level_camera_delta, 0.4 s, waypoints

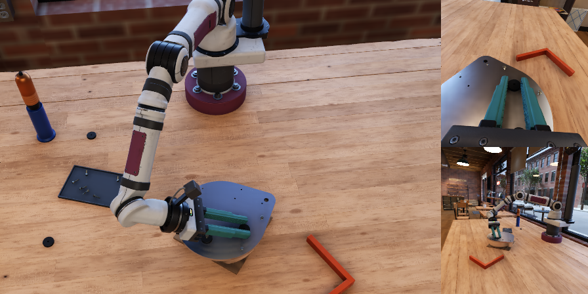R 47 879 518, 88 47 11, 13 0 -99, 23. Camera 954, 0 77 64, 100 0 0

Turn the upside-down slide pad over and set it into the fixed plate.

R500499500500500500515
